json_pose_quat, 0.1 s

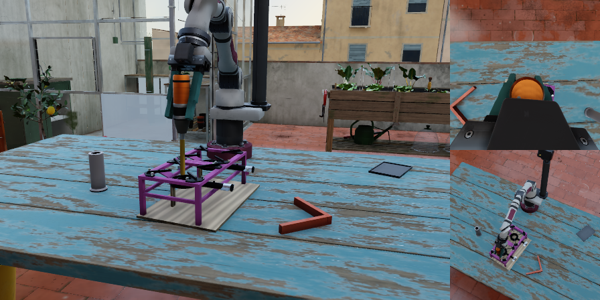R 627 54 252, 43 -5 -90, -11 -99 1, 34. Camera 1343 339 364, -94 -25 -24, -26 97 1
{"arm": {"position": [0.627, 0.054, 0.252], "rotation": [0.015, 0.973, -0.052, 0.224], "gripper": 0.034}}

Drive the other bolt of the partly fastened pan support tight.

{"arm": {"position": [0.625, 0.057, 0.252], "gripper": 0.000}}
